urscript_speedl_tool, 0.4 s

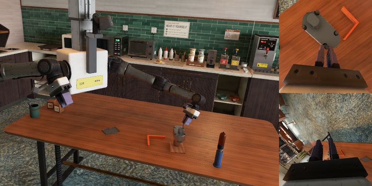R -295 397 960, 49 82 -29, -70 57 43, 20. L 351 687 1436, -42 88 -22, -49 -2 87, 11. Base. Camera 867, 2 33 94, 100 -6 0

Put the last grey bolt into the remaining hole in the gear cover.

speedl(in_tool([0.000, 0.000, 0.000, 0.00, 0.00, 0.00]), a=5) # right
rq_move(201) # right
speedl(in_tool([-0.008, 0.001, 0.012, 0.02, -0.01, 0.01]), a=5) # left
rq_move(235) # left
set_base([0.000, 0.000, 0.000])
